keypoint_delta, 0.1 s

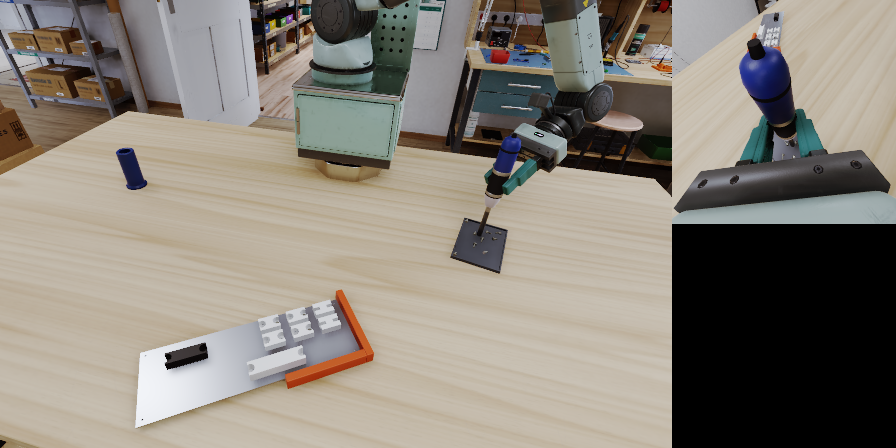R 331 347 596, -70 57 -42, -51 1 86, 32. Camera 1247, 2 61 79, 100 -3 0

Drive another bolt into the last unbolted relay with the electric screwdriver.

R496501501484500528516500473
